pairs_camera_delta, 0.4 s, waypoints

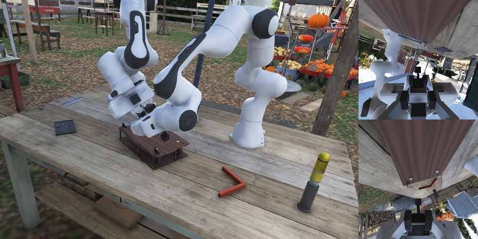R -164 -23 1046, 54 84 11, 72 -52 45, 19. L -132 -13 1007, -57 -6 82, -72 52 -47, 29. Camera 648, 8 -90 -43

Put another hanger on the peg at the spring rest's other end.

R: grip=-19 | L: position x=-11 y=+0 z=+17 rotation rx=+0.0 ry=+0.0 rz=-0.1
